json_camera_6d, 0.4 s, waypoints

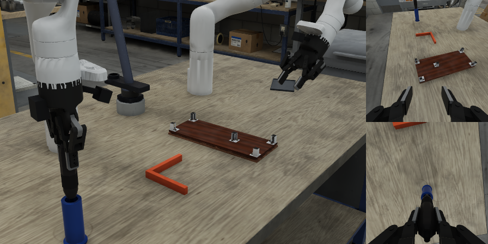R -215 58 828, 0 92 39, 62 30 -72, 28. L 319 -123 1310, -57 82 -10, -59 -32 74, 56. Camera 571, 1 -92 -38
{"right": {"position": [-0.215, 0.058, 0.828], "rotation": [0.784, -0.240, 0.573, 0.621, 0.304, -0.722], "gripper": 0.028}, "left": {"position": [0.319, -0.123, 1.310], "rotation": [-0.576, -0.479, -0.662, -0.587, -0.321, 0.743], "gripper": 0.056}}

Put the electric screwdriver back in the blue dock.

{"right": {"position": [-0.215, 0.072, 0.834], "rotation": [0.783, -0.239, 0.574, 0.622, 0.303, -0.723], "gripper": 0.000}, "left": {"position": [0.319, -0.123, 1.310], "rotation": [-0.576, -0.478, -0.663, -0.587, -0.322, 0.743], "gripper": 0.056}}
